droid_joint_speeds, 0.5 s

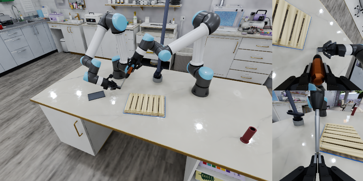R joints -22 10 129 83 57 21, 366 -257 91, -43 76 -48, 87 50 1, 1. L joints 54 6 110 146 88 -95, 305 -153 259, 27 -43 -86, 43 -74 51, 29. Camera 1223 292 805, -73 -32 -60, -39 92 -3

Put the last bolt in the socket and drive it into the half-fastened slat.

[0.01, -0.02, 0.01, 0.00, -0.01, 0.01, 1.00, 0.00, 0.00, 0.00, 0.00, 0.00, 0.00, 0.88]
